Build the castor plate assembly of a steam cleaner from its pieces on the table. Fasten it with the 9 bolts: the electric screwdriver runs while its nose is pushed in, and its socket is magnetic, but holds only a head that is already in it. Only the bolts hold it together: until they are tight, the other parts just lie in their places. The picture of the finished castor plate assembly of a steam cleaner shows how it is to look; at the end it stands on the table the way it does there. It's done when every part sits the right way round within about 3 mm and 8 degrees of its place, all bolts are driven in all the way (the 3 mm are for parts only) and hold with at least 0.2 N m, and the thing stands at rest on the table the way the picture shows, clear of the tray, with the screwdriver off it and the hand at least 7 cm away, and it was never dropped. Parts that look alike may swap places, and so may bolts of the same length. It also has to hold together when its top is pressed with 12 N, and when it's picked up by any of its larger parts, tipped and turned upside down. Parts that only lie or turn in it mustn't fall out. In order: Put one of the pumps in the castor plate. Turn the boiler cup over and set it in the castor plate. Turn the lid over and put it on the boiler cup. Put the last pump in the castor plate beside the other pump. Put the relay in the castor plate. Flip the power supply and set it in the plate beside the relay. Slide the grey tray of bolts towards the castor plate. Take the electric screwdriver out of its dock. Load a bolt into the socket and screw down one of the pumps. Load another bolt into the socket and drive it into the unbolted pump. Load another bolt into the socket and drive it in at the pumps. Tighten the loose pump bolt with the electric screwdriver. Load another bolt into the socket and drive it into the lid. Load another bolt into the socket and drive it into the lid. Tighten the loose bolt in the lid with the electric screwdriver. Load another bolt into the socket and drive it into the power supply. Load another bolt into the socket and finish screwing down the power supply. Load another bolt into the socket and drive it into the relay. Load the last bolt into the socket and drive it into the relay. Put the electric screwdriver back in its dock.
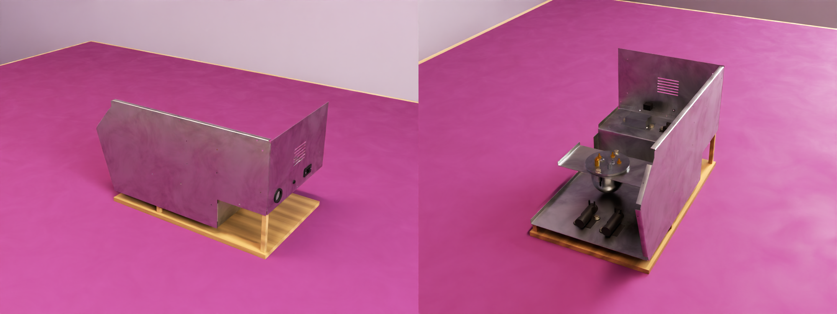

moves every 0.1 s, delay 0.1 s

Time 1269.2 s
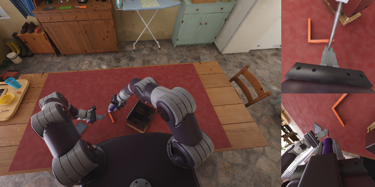C558 R450704346441579482581559498031e510605320 L428734339557580518530500404002e407622312

R500500497508489504500
R500500497508489504500
R501499497508489504500
R501500498508489503500
R501500499507489503500
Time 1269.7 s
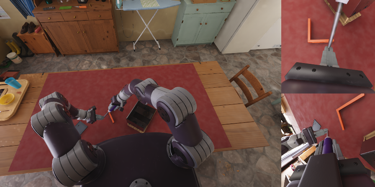C558 R450704345441579483576561523031e511606319 L428734339557580517529500404002e407622312

R501500500507489503500
R500499499508490503500
R500499499508490503500 L502498499
R500498499508489503500
R500498499509488504500
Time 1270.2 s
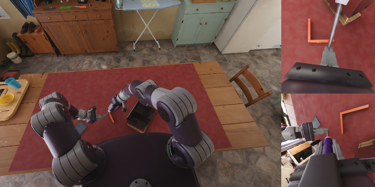C558 R450704345441579482567559545031e511607318 L428734339557580518530500404001e407622312

R500498499512485505500
R500498499514481505500
R501499499515479506500
R501499499516479506500
R501499499516479506500
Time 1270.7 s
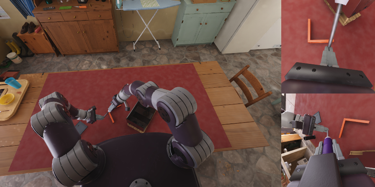C558 R450704345441579482543549575031e512609317 L428734339557580518530500404001e407622312

R501499499516478505500
R501499499516479506500
R501499499516479506500
R501499500515479505500
R501499500515479505500
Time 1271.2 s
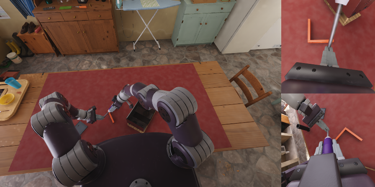C558 R450704346441579482506526596031e513612315 L428734339557580518530500404002e407622312

R501499499516479506500e500501500
R501498498515481505500
hold
R501498498501499500500
hold
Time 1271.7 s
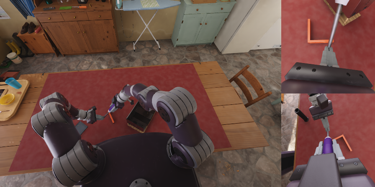C558 R450705346441579483477505597031e514612315 L428735339557580517529500404002e407622312

hold
R501499499499500501500
hold
hold
hold
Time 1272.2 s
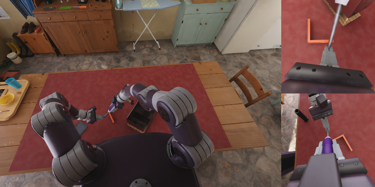C558 R450705346441579483479506598031e514612315 L428735339557580517529500404002e407622312

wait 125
L501499499500500500515
L501499499500499500508
hold
L501499499500500500500
hold
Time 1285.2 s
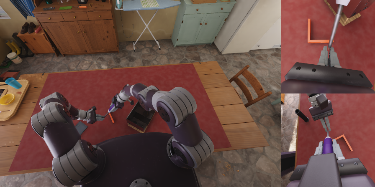C558 R450705345441579482479506597031e514612315 L428735339557580518530500405009e407622312

R502497499
R504496499
R506492500 L500499499501502501500
R508488501 L497498499503505502500
R513481499501500498500 L492497499506510505500
